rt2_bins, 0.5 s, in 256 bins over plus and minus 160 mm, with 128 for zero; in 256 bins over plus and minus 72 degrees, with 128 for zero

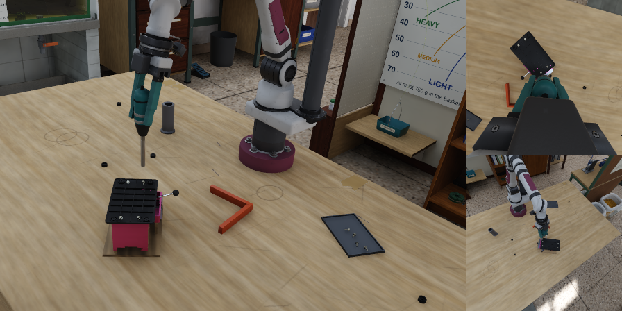R 461 11 264, 25 2 -97, 13 -99 1, 36. Camera 973 785 699, -63 -60 -49, -72 68 9

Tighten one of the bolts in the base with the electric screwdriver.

0 135 134 116 128 128 128 254
